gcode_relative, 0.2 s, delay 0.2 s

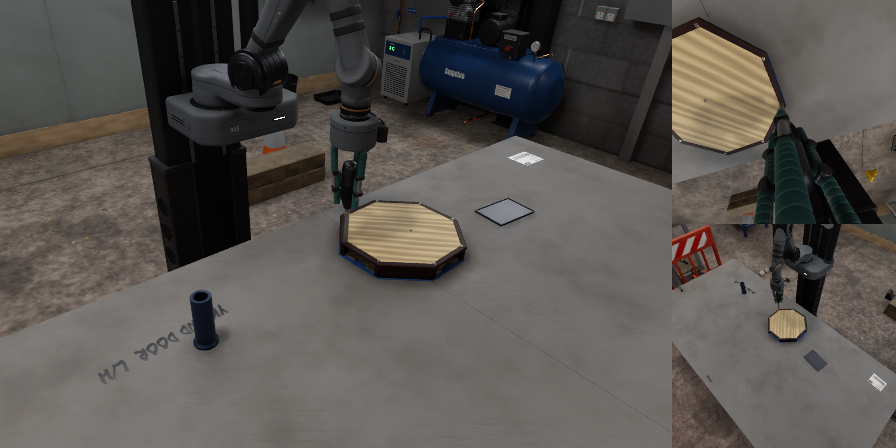R 440 94 160, -4 1 -100, 43 -90 -3, 35. Base. Camera 1184 -618 715, -63 58 -52, 66 75 4

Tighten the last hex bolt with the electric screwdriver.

G91 G1 X-0.1 Y0.2 Z-1.0 A0.0 B0.0 C0.0 S26.3
